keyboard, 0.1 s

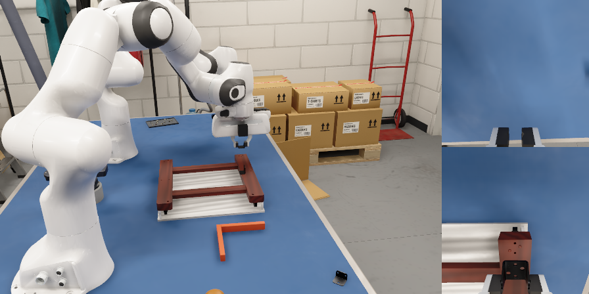R 56 510 1271, 0 100 0, 99 0 11, 23. L 23 509 1610, 2 98 -20, 24 19 95, 12. Camera 618, -1 38 93, 100 3 0

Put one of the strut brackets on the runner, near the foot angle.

R> x3 L> f5 w17 i2 q3 j1
